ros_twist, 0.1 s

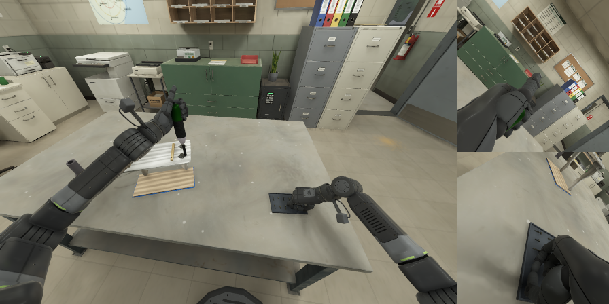R 474 -234 758, 7 -1 -100, 18 98 0, 0, tips 18 40 106, 19 53 107, 7 45 63, -10 43 56, -22 42 51. L 582 199 1157, 54 -84 4, -83 -55 -7, 0, tips 66 -95 79, 21 -45 81, 5 -42 80, -11 -39 78, -29 -48 79. Base. Head 7 38. Camera 102 11 1377, 75 10 -65, 13 -99 -1

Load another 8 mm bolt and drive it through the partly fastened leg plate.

right_twist: {linear: {x: 0.000, y: -0.001, z: 0.011}, angular: {x: 0.00, y: 0.00, z: 0.00}}
right_gripper: {position: 0.000}
right_thumb: {thumb_x: 0.000, thumb_y: -0.010, thumb_z: 0.010}
right_index: {index_x: -0.003, index_y: 0.014, index_z: 0.011}
right_middle: {middle_x: 0.000, middle_y: 0.003, middle_z: 0.015}
right_ring: {ring_x: 0.000, ring_y: 0.000, ring_z: 0.000}
right_little: {little_x: 0.000, little_y: 0.000, little_z: 0.000}
left_twist: {linear: {x: 0.004, y: -0.002, z: -0.002}, angular: {x: 0.00, y: 0.00, z: 0.00}}
left_gripper: {position: 0.001}
left_thumb: {thumb_x: 0.000, thumb_y: 0.000, thumb_z: 0.000}
left_index: {index_x: 0.000, index_y: 0.000, index_z: 0.000}
left_middle: {middle_x: 0.000, middle_y: 0.000, middle_z: 0.000}
left_ring: {ring_x: 0.000, ring_y: 0.000, ring_z: 0.000}
left_little: {little_x: 0.000, little_y: 0.000, little_z: 0.000}
cmd_vel: {linear: {x: 0.000, y: 0.000}, angular: {z: 0.00}}
head: {pan: 0.00, tilt: 0.00}
